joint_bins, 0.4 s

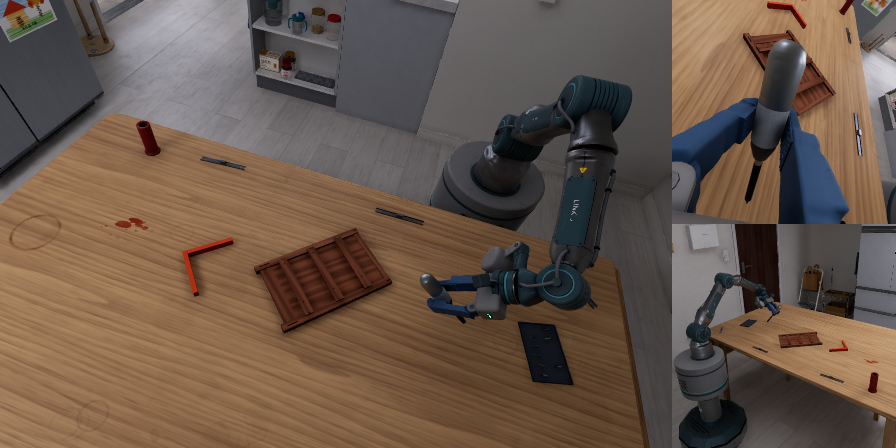R joints -3 38 82 -50 76 -72, 640 -159 159, -7 -75 -66, -99 -2 13, 29. Torso joints 11. Base. Camera 1111 -303 887, -60 -13 -79, -32 94 9

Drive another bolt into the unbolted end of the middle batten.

141 137 126 84 139 148 0 128 128 128 128
